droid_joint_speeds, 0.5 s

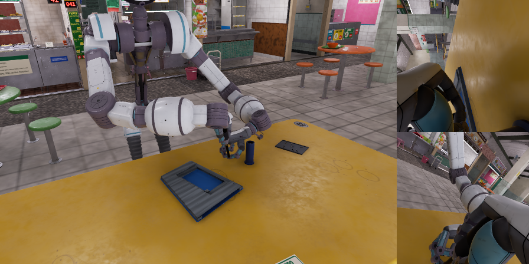R joints 78 12 -70 73 114 -82 -83, 597 189 938, -23 26 -94, -67 66 34, 24, tips 22 31 153, 35 74 155, 9 77 154. L joints 21 41 -12 97 103 -76 -150, 577 229 807, 59 -59 -55, 71 70 0, 0, tips 24 -51 133, 28 -67 135, 9 -56 81. Torso joints 518. Base. Camera 1529 -368 1458, -83 38 -42, 43 90 -3

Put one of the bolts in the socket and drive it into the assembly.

[0.00, 0.00, 0.00, -0.01, 0.00, -0.01, -0.01, 0.92, 0.000, 0.000, 0.000, 0.000, 0.000, 0.000, 0.000, 0.000, 0.000, 0.00, 0.00, 0.00, 0.00, 0.00, 0.00, 0.00, 1.00, 0.000, 0.000, 0.000, 0.000, 0.000, 0.000, 0.000, 0.000, 0.000, 0.000, 0.000, 0.000, 0.000]
